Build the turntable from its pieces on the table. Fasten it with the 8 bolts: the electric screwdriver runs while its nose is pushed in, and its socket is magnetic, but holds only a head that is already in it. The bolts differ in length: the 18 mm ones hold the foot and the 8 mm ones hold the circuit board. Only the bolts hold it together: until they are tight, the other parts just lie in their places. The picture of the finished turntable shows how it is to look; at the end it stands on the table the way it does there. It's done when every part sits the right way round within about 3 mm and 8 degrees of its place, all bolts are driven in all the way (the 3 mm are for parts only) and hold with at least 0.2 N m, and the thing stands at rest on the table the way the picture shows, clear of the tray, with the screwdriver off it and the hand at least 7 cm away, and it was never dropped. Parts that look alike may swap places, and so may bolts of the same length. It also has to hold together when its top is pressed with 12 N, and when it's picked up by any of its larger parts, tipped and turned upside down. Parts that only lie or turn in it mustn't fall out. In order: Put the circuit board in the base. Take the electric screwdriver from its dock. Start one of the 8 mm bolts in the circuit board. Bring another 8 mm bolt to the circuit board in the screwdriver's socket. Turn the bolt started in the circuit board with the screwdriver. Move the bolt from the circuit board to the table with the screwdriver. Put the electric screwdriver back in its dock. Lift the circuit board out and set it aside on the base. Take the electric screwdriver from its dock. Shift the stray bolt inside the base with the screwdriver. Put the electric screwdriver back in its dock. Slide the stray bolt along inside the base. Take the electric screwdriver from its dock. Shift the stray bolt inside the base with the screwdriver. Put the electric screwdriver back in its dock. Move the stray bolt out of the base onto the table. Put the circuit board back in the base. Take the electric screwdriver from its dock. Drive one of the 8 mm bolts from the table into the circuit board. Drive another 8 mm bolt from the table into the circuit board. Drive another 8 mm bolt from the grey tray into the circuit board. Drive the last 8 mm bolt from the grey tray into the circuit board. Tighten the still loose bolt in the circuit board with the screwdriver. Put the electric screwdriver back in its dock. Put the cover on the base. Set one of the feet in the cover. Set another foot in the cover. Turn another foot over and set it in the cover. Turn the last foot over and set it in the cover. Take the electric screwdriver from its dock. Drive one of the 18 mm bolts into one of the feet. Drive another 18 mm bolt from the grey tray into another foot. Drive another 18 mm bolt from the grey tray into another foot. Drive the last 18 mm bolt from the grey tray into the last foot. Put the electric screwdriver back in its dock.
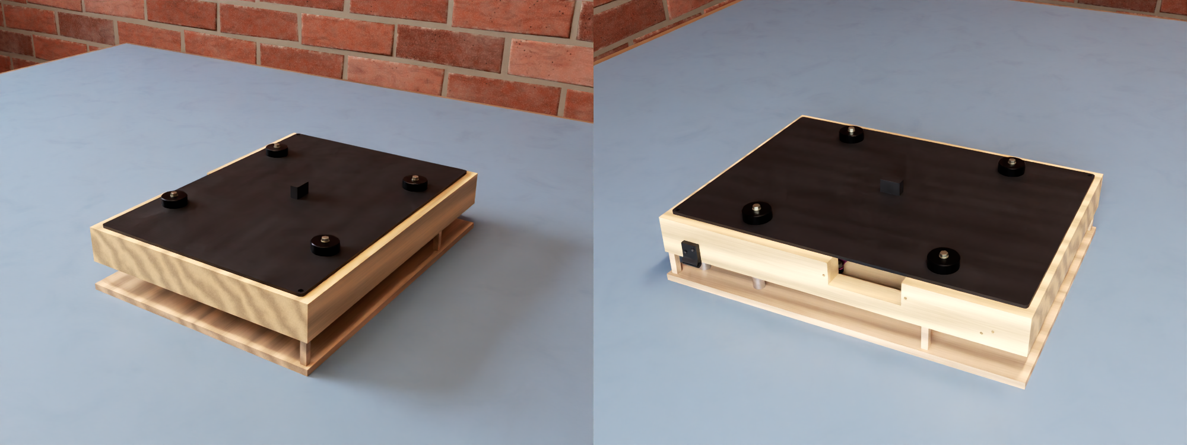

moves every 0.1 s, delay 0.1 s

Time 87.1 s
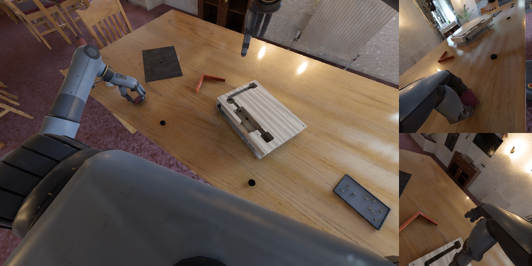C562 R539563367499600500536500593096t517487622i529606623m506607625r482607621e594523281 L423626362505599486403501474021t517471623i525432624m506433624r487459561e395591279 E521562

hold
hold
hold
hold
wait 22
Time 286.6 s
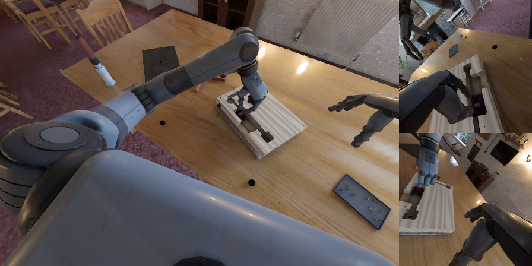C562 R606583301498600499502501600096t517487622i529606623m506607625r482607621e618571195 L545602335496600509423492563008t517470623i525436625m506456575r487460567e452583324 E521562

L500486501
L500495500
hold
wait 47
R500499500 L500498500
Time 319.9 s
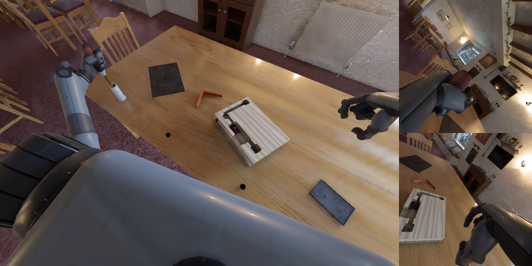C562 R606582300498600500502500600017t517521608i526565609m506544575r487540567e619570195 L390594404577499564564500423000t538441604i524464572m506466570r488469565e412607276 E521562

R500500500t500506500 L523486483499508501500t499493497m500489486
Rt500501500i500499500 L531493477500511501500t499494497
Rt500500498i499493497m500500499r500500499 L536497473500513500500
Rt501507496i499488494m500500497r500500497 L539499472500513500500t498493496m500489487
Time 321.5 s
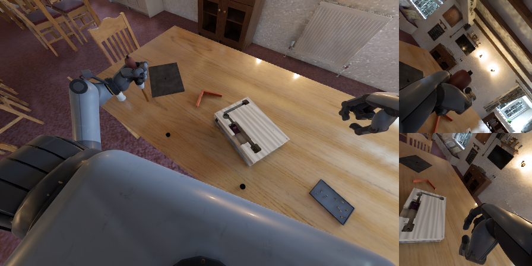C562 R606582301498600500502500600003t517532607i525560609m506544575r487540567e619570195 L457585358600499495495501400000t538442605i524464571m506465570r488469566e418613249 E521562

L540499473501514501500
L540500472501514500500
L540500473500514500500i501493483m500489488
L541499475500513501500
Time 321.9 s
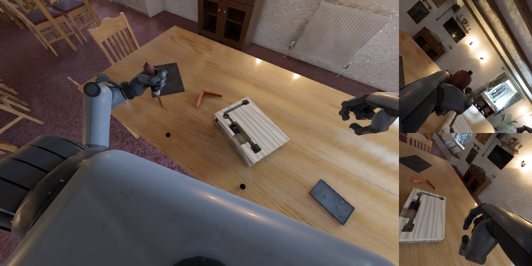C562 R606582301498600500502500600003t517532607i525560609m506544575r487540567e619570195 L475585346597498475475501403000t538442605i524464571m506465570r488469566e420613247 E521562

L542499475501513501500
L541499473501513500500
L540498472500513500500r499489486
L540497472500513501500
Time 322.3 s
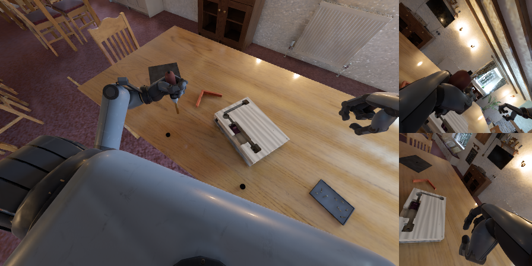C562 R606582301498600500502500600003t517532607i525560609m506544575r487540567e619570195 L493585333590498456456501410000t538442605i524464571m506465571r488469566e421614248 E521562

R502503497500499500500 L540498472501513501500
R505508494500496501500 L541499473501513500500i501493484
R510516489500492502500 L542499474501513500500
R514525483499488502500 L542499474500513501500
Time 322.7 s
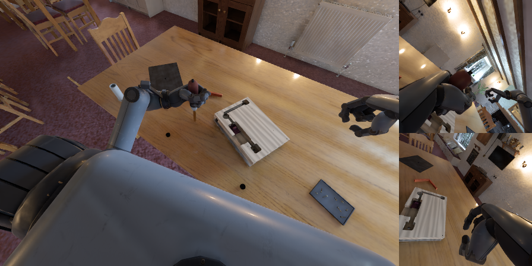C562 R607585299498600500497500600003t517532607i525560609m506544575r487540567e616574192 L511584321579497439439502421000t538442605i524464571m506465571r488468566e424615253 E521562

R518531478498485502500 L541499474500513501500
R520533476498483503500 L540500474501512501500
R521534476498482503500 L540499474501512501500m500490487
R522535476498482503500 L541498474501512500500
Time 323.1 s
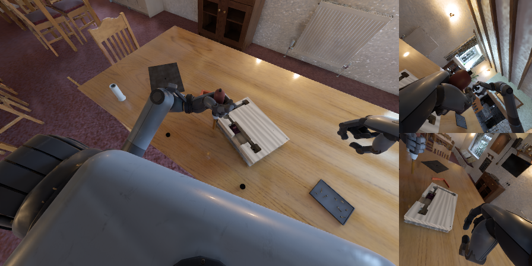C562 R615599289494600497474502597003t517532607i525560609m506544575r487540567e610580185 L529584309565497424424502435000t538442605i524464571m506465571r488468566e429617262 E521562

R521538476498482503500 L542498474501512500500
R519539476498482502500 L542498474500513501500i501492484
R518539476497482502500 L542497474500513501500e531502522
R519538476497482502500 L543497474501512500500e528498528
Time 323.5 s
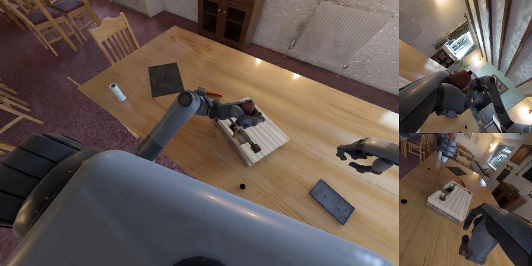C562 R624616278491599492448502586003t517532607i525560609m506544575r487540567e607582183 L547584296548497412412502452000t538442605i524464571m506465571r488468566e440618272 E521562

R521537475497482502500 L544497473501512500500e524493537
R523537475496482501500 L544497474501512500500e525489541
R524537476496482501500 L543497474501512500500i501492485e529485541
R524537477497482501500 L542497473501512500500e532480542
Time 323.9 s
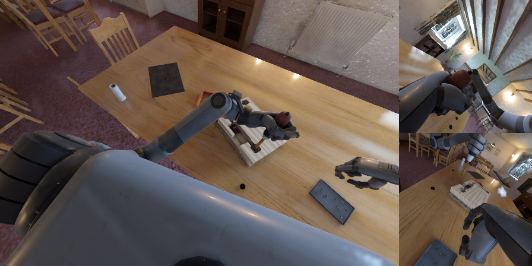C562 R633632267491598485427504568003t517532607i525560609m506544575r487540567e610582188 L566583284530497405405503470000t538442605i524464571m506465570r488468566e452614288 E521562

R522536478497482501500 L541498473500511500500e534477539
R518533480497484500500 L538499475500510500500e537476531
R514526484497487499500 L531499480501508500500e533478523
R509517489498491499500 L521499488501505500500
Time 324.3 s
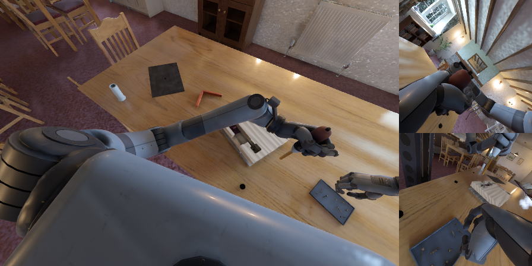C562 R642648257494597479412505547003t517532607i525560609m506544575r487540567e612583195 L582582272512496401401503488000t538442605i524464571m506465570r488468566e467604302 E521562

R504509494499495500500 L511499495501502500500e514492506
L504499498
R499500500
hold
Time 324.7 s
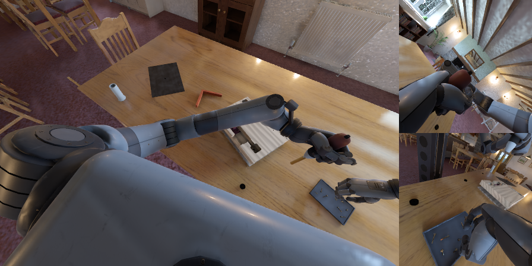C562 R644651255495597477409505541003t517532607i525560609m506544575r487540567e613584197 L587583269508496400400503492000t538442605i524464571m506465570r488468566e471602303 E521562

hold
Lr499489485
L499499500501500500500
hold
Lm500490487
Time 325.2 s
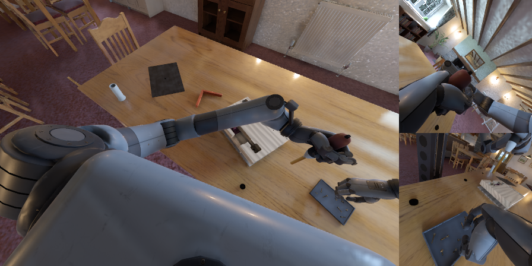C562 R644652255495597477409505541003t517532607i525560609m506544575r487540567e613584196 L587582269508497400400503492000t538442605i524464571m506465570r488468566e471602303 E521562

L500499500
hold
L500499500501500500500
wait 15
Li501492486
Lr499489486
hold
hold
Lt499494497
hold
R500501501
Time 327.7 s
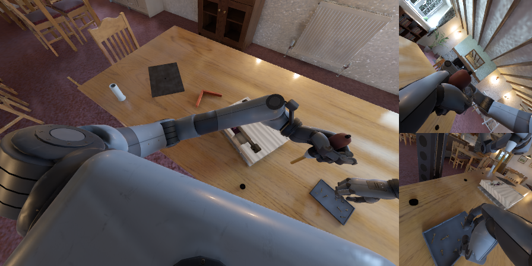C562 R644652255495597477409505541003t517532607i525560609m506544575r487540567e613584196 L587582270508497400400503492000t538442605i524464571m506465570r488468566e471602303 E521562

R500504502500502499500
R500508504500503499500
R499513506500504500500
R499515507500505500500 Li501492485
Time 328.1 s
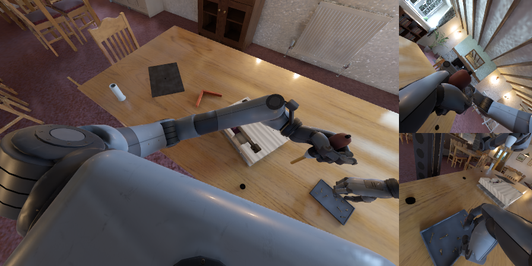C562 R645655257495597477411506545003t517532607i525560609m506544575r487540567e612585198 L587582270508497400400503492000t538442605i524464571m506465570r488468566e471602303 E521562

R498515505
R499511503
R499508500500501499500
R500504498
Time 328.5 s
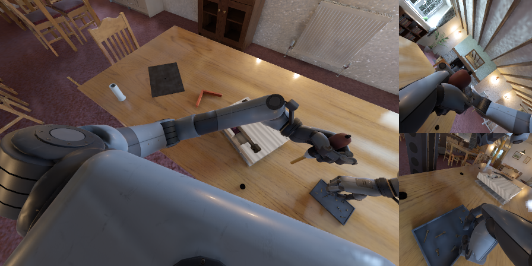C562 R644661259494597477412506548003t517532607i525560609m506544575r487540567e612588200 L587582270508497400400503491000t538442605i524464571m506465570r488468566e471602303 E521562

R501501496
R502500495
R502501494
R501501495
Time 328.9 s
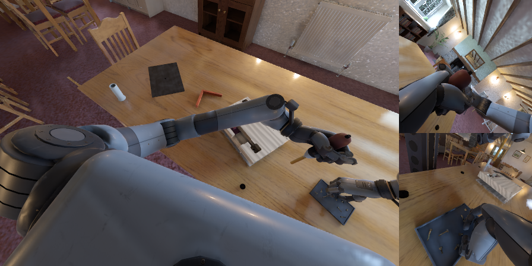C562 R645661257494597477413506548003t517532607i525560609m506544575r487540567e611587199 L587582270508497400400503492000t538442605i524464571m506465570r488468566e471602303 E521562

R500500496
hold
R500500499
hold
hold
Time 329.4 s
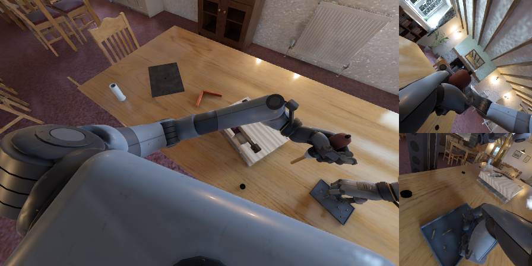C562 R645661256494597477413506548003t517533607i525560609m506544575r487540567e611587199 L587582270508497400400503492000t538442605i524464571m506465570r488468566e471602303 E521562

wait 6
Rt500504500i500498500
Rt500506500i500495500
hold
Ri500495500
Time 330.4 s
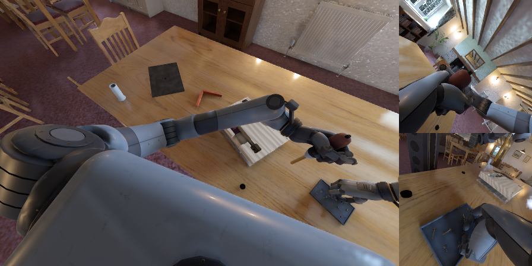C562 R645661256494597477413506548000t517537607i525557609m506544575r487540567e611587199 L587582270508497400400503492000t538442605i524464571m506465570r488468566e471602303 E521562

Rt500503500i500495500
R500498500i500495500
R500496500t500503500
R499494500t500500499i500499499
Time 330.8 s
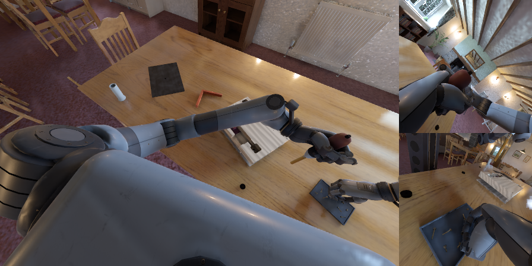C562 R645661256494597477413506548000t517539608i524552609m506544575r487540567e611587199 L587582270508497400400503492000t538442605i524464571m506465570r488468566e471602303 E521562

R499494500t501502499i500497498m500500498r500500498
R499496500m500500497r500500497
Rm500500497
Rm500500497r500500497
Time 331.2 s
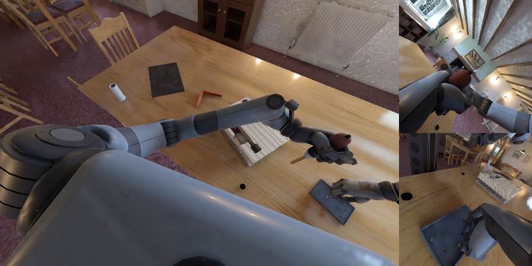C562 R645659256495597477413506548000t517540607i524551609m506544572r487540564e612586198 L587582270508497400400503492000t538442605i524464571m506465570r488468566e471602303 E521562

Rm500500497r500500497 Lm500490486
Rm500500497
Rm500500497r500501498
hold
